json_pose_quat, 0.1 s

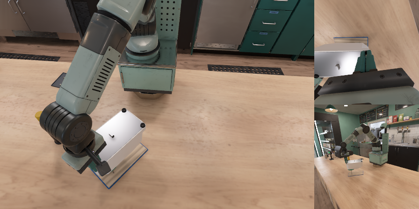R 537 -98 216, 0 0 -100, 89 -46 0, 6. Camera 726 97 756, -62 -5 -78, -8 100 1
{"arm": {"position": [0.537, -0.098, 0.216], "rotation": [0.001, 0.854, 0.521, 0.002], "gripper": 0.006}}

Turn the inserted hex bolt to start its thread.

{"arm": {"position": [0.537, -0.098, 0.215], "rotation": [-0.003, 0.943, 0.332, 0.002]}}
